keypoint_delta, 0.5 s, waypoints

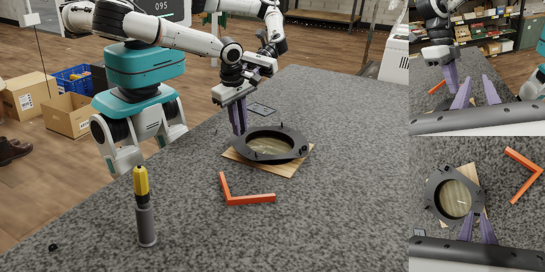R 108 525 969, 17 98 13, -81 22 -55, 17. L 85 441 1080, -66 38 -65, -71 -1 71, 31. Base. Camera 1400, 0 49 87, 100 0 0

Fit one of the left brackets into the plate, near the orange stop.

R534521496479511458475500488 L500500500 B500500500
